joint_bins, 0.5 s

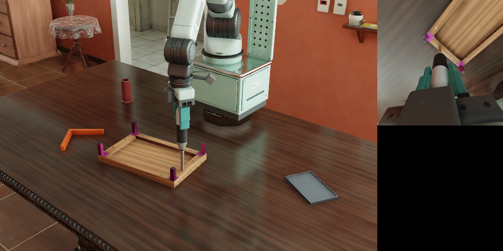R joints -25 38 -4 102 4 41 47, 451 160 198, -1 0 -100, -47 -88 0, 32. Camera 1365 983 815, -67 -58 -46, -65 76 0

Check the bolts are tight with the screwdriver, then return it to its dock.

128 129 128 128 128 127 128 0
